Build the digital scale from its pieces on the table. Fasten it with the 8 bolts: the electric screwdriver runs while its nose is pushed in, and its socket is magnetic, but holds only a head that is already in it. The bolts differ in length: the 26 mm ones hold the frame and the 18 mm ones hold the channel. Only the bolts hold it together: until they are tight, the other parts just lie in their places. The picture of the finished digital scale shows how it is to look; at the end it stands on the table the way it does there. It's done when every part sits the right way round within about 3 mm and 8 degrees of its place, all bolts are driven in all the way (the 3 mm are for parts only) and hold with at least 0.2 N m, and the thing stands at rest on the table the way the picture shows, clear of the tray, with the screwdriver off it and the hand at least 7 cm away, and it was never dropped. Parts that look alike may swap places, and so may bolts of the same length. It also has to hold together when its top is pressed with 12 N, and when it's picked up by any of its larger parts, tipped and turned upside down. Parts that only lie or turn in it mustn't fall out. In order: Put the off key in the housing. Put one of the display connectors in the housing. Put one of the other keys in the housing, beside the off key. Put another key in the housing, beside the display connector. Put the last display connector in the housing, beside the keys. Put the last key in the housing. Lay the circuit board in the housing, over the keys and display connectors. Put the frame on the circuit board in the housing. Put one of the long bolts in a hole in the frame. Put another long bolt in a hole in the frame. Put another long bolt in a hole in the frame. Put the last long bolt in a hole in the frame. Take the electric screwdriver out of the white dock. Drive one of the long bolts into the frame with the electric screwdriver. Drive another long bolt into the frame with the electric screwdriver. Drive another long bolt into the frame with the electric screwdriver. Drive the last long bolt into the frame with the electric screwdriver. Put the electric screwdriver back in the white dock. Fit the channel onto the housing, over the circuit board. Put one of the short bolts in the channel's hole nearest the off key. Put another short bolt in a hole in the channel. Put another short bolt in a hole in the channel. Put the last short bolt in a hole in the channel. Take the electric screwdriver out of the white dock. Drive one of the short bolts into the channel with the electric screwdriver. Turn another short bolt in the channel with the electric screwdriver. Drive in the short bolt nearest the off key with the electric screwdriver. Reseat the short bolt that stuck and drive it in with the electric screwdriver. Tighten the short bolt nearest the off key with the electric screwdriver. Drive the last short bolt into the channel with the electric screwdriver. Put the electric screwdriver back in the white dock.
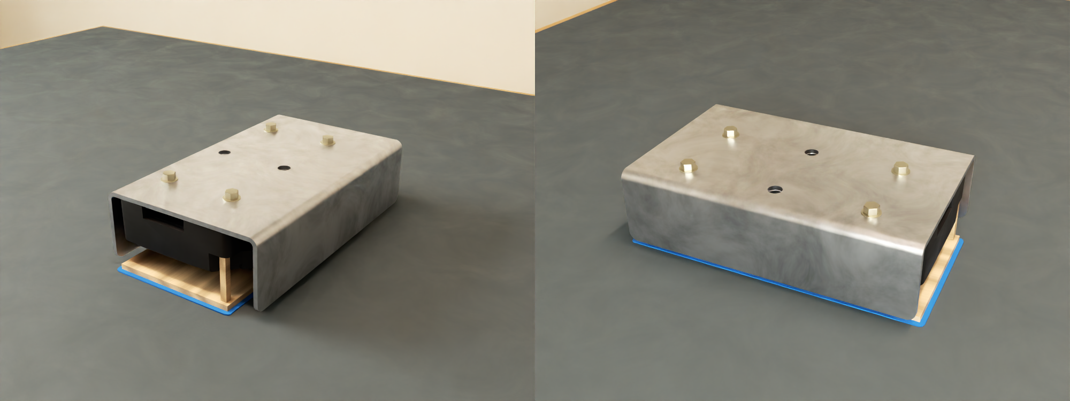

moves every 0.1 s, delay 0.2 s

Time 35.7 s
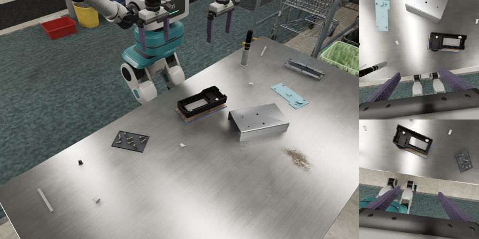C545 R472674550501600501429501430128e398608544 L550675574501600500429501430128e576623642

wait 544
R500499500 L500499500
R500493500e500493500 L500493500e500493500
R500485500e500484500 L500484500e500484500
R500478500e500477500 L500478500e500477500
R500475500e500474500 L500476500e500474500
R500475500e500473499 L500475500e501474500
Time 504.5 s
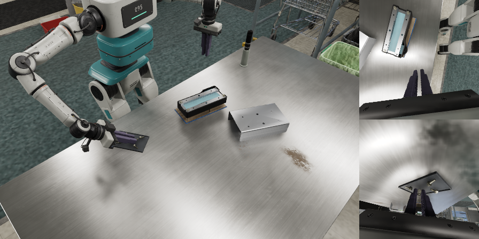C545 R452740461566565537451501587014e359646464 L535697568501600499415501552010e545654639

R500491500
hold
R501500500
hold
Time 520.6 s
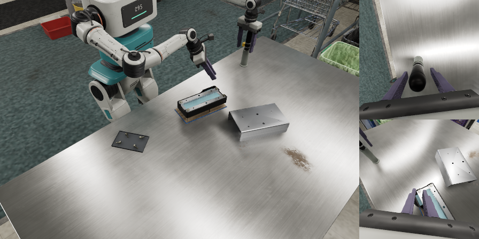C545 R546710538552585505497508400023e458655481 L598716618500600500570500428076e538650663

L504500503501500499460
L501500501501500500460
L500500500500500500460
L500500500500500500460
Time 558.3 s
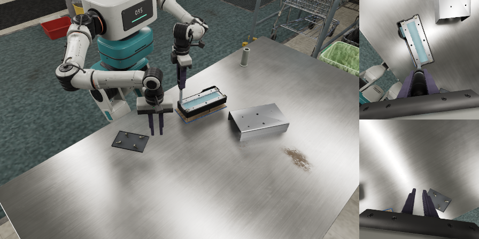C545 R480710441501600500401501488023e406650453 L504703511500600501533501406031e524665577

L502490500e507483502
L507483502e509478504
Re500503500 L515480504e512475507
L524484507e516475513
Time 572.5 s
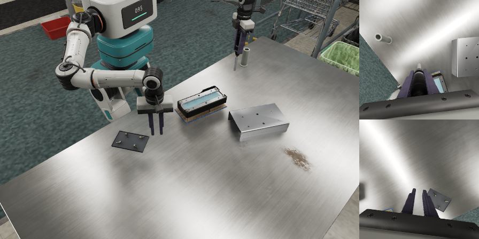C545 R480711441501600500401501488023e406651453 L577689569500600501533501406030e547640636

L521492547e494495528
L522493547
L522492546
L522492546
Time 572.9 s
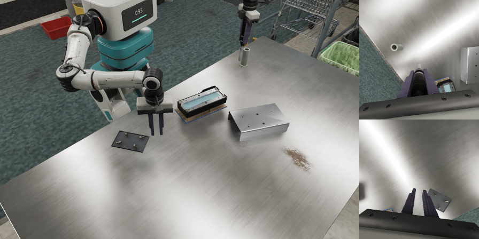C545 R480710441501600500401501488023e406651453 L586686589500600501533501405030e544639649

L522493546
L519494542
L515495536e495495512
L511496526
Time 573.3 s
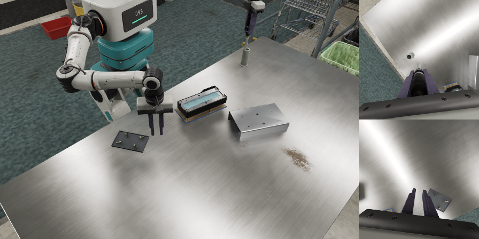C545 R480710441501600500401501488023e407651453 L596683610500600500533501406030e542639656

L507497516
L504498507
L501498502
hold
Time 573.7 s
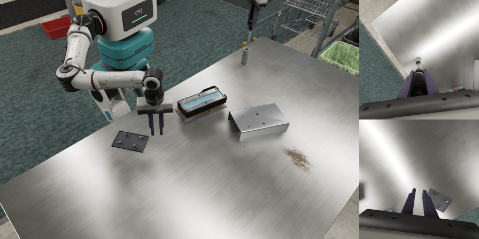C545 R480710441501600500401501488023e406651453 L600682620500600501533501406030e541638659

hold
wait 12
L500502500
L500507500
L500512500
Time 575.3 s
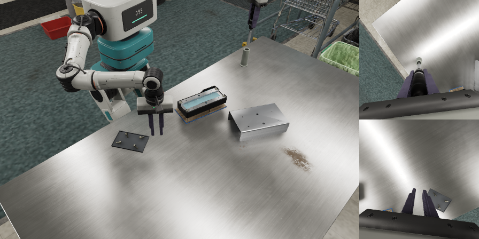C545 R480710441501600500401501488023e406651453 L600682620500600501533501406030e541638659

L500517500
L500518500
L500516500
L499516500
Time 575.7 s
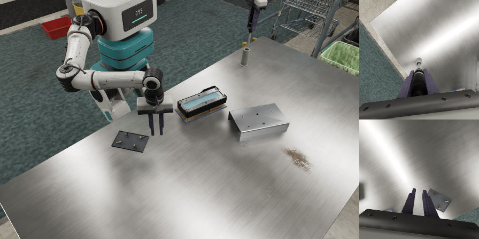C545 R480710441501600500401501488023e406651453 L600688620500600501533501405030e540640660

L499518500
L500522501
L500527501
L499532501
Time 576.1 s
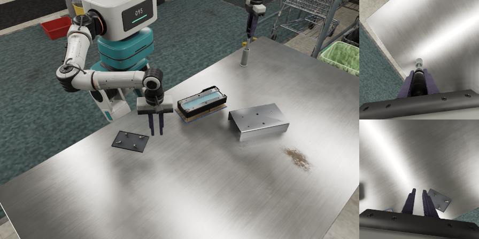C545 R480710441501600500401501488023e406651453 L600696620500600501533501406030e540643662

L499534500
L499529500
L500520500e499502501
L501512500
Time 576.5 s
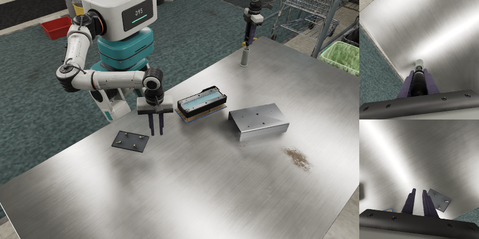C545 R480710441501600500401501488023e406651453 L600711620500600501533501405030e539648663

L501506499
L500503500
hold
hold
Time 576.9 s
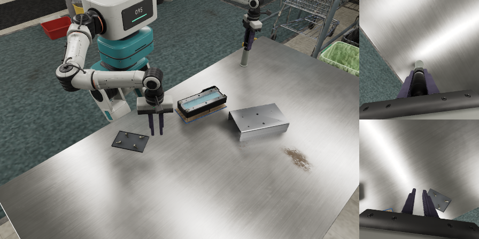C545 R480710441501600500401501488023e406650453 L600716620500600501533501405030e539648663

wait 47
L500501500500500500540
L500501500500500500540
L500501500500500500540
L500501500500500500540
L500501500500500500533
hold
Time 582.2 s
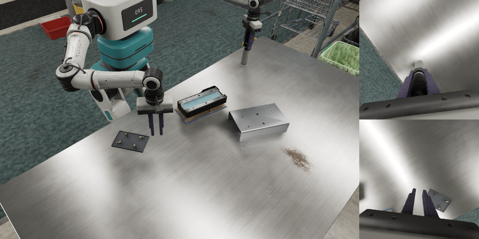C545 R480710441501600500401501488023e406650453 L600716620500600501533501405054e539648663

hold
hold
hold
hold
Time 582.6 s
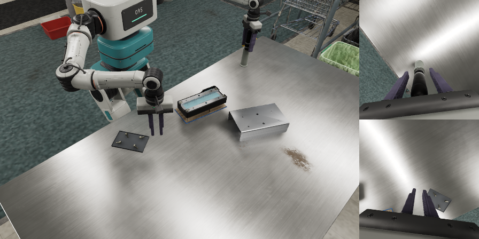C545 R480710441501600500401501488023e406650453 L600717620500600501533501406076e539648663

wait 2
L498499499
L494498498
L488496496
L481493493
L475491492
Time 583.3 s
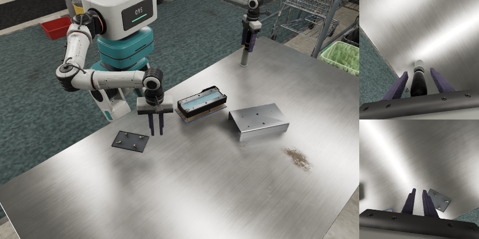C545 R480710441501600500401501488023e406650453 L598716620500600501533501406076e538648665

L470490491
L472490492
L480492494
L489495496
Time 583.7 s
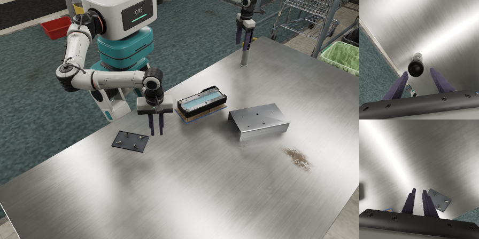C545 R480710441501600500401501488023e406650453 L587712616501600501533501405076e534647670

hold
L499500500
hold
hold
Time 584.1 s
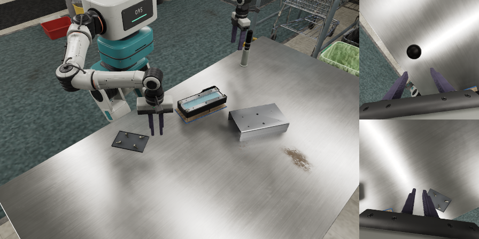C545 R480710441501600500401501488023e406650453 L583710615500600501533501406076e534646671

hold
L500500499 B500500497
R495500498500501500500 L501500494500501500500 B500500487
R485500495500503500500 L502500484500503500500 B500500472
R475501491500505500500 L503499473500505500500 B500500457
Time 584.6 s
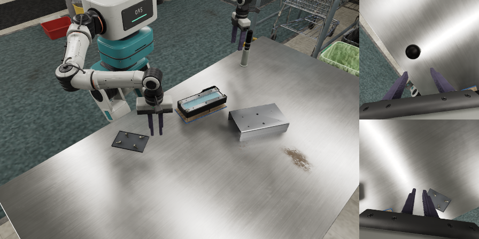C545 R477710440501600500400501490023e404650453 L583710611500600501531501405076e536646669

R469501491501506500500 L502499467500506500500 B500500445
R470500494501506500500 L500500468501505500500 B500500437
R476500496500504500500 L499500475501504500500 B500500433
R485500498500502500500 L499500485500503499500e503497488 B500500435
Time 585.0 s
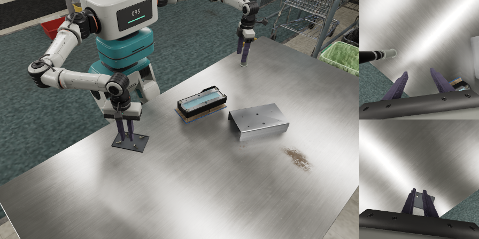C545 R441710432501600500401501515023e371650460 L585710572500600501507501400076e551648639

R495500500 B500500441
R506500501 L501500506499499500500 B500500450
R516500500500498501500 L504501516499497500500 B500500462
R524499498500495501500 L508500524500495500500 B500500478
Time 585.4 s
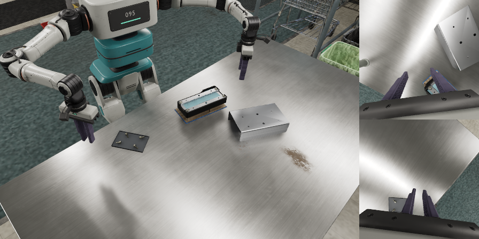C545 R409710432502600500406501535023e347649473 L578710540500600501487501401076e559647612

R531499498500494500500 L510500531500494500500
R532500498500494500500 L509500532499494500500
R525500498500495500500 L507500525499496500500
R513500499 L503500513500498501500
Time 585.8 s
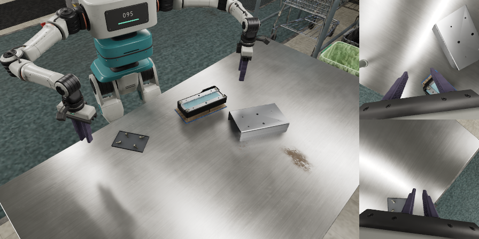C545 R416710431501600500405501530023e353650471 L580710547501600501491501400076e559646619

R504500499 L500500504
R501500499499500500500 L500500502
R501500500 L501500502
hold
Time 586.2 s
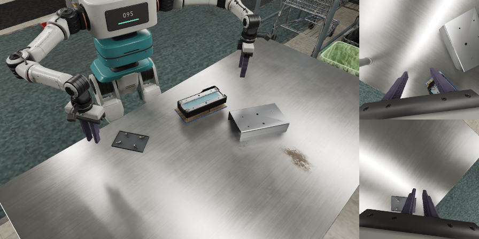C545 R419710431501600500404501528023e356650470 L581710550500600501493501400076e558646622

hold
hold
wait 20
L499501498500503499491
L498502495501507498500
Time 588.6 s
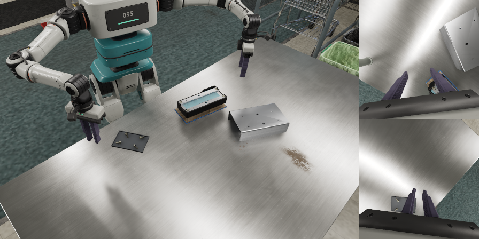C545 R419710431501600500404501528023e356650470 L581710551500600501493501400076e558646622

L495503491502514497482
L493505485503523495500
L491508480504530493488
L488510476505536493500
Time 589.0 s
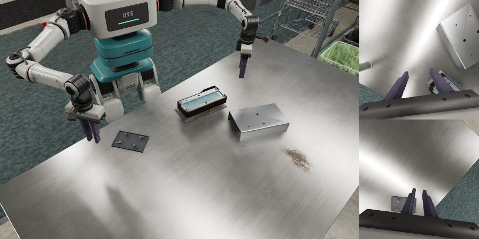C545 R419710431501600500404501528023e356650470 L580711548504600502477503403058e559647618

L487510474507539492491
L487511473509539492500
L487510473510539493491e499501467
L487509472511539493500
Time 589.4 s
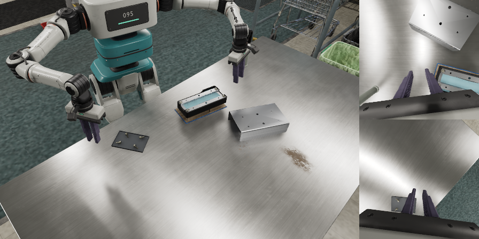C545 R419710431501600500404501528023e356650470 L575715537518598506430517431040e560650606

L487508472513538493492
L487509473515538494500
L487509472516538495500
L486510473517537495500
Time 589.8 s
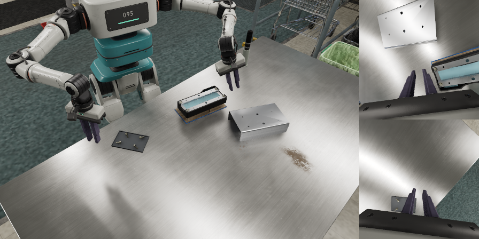C545 R419710431501600500404501528023e356650470 L569720524532594510407534486023e558650589

L486510474518536495500e486498461
L487509474519535495500
L487507474521535496503
L487507474523534497500
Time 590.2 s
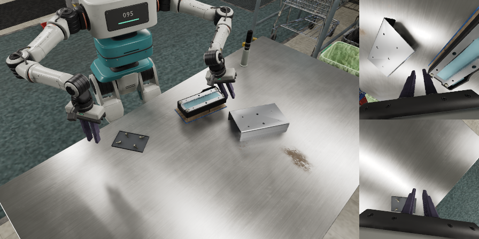C545 R419710431501600499404501528023e356651470 L564724512546588513419535547023e551651572

R500500500 L488507475522531497500
L489507477520528497500
L491505482516522498496
L494504488510514499500
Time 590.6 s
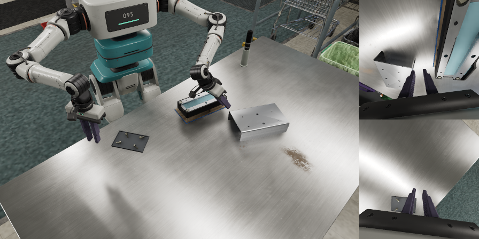C545 R419710431501600500404501528023e356651470 L558727501557580517455514588026e540652556

L497503494505508499500
hold
L500500500500501500500
L500500500
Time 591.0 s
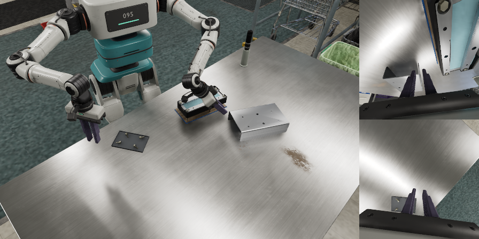C545 R419710431501600500404501528023e356651470 L556729496562577517473501596022e536653552

hold
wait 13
L501501500
L503504501
L507510503
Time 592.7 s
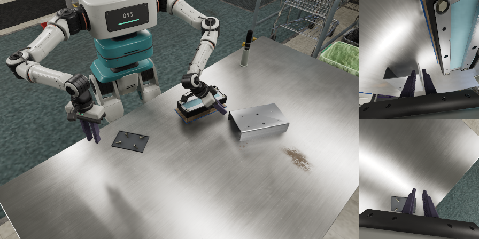C545 R419710431501600500404501528023e356651470 L556729496562577516473501596022e537653552

L512515504
L516519504
L517520504e500507503
L515519504
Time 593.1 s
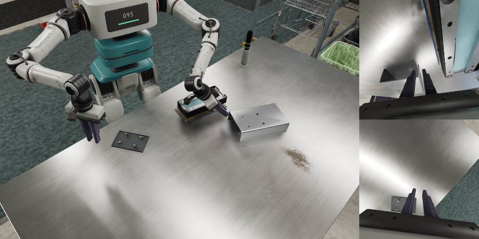C545 R419710431501600500404501528023e356651470 L561735498562577517473501596022e537656553

L512515502
L509511502
L505505501
L502503501
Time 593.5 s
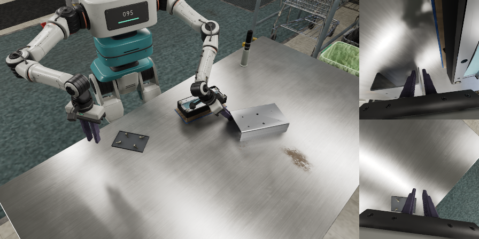C545 R419710431501600500404501528023e356650470 L566742499562577517473501596022e537659554

L501501500
hold
L500500499500500500478
hold
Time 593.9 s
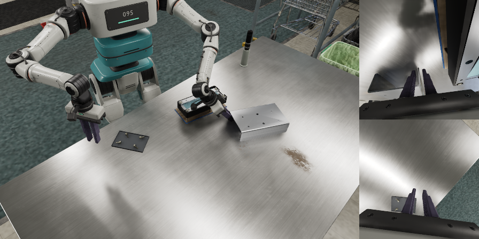C545 R419710431501600500404501528023e356650470 L567742499562577517473501596022e537659555

L499500500
hold
hold
hold
